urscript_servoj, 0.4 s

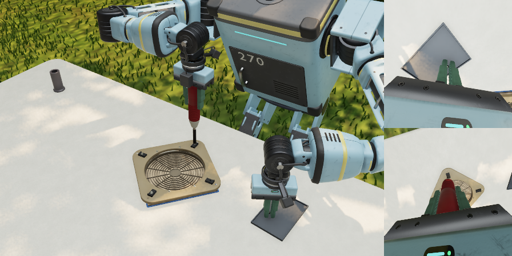R joints 120 33 -83 127 96 -95 95, 365 -101 196, 0 -1 -100, -1 100 -1, 36. L joints 89 46 -76 108 69 -88 -89, 471 224 19, 0 0 -100, 53 -85 0, 6. Torso joints 391. Base. Camera 1142 477 837, -63 -48 -61, -59 81 -2
servoj([2.0865, 0.5720, -1.4502, 2.2224, 1.6772, -1.6661, 1.6497]) # right
rq_move(172) # right
servoj([1.5551, 0.8116, -1.3332, 1.8803, 1.2016, -1.5385, -1.5510]) # left
rq_move(241) # left
set_torso([0.391])
set_base([0.000, 0.000, 0.0000])

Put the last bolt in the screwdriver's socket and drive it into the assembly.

servoj([2.0808, 0.5730, -1.4556, 2.2235, 1.6682, -1.6624, 1.6486]) # right
rq_move(196) # right
servoj([1.5448, 0.8307, -1.3335, 1.8877, 1.1980, -1.5278, -1.5602]) # left
rq_move(255) # left
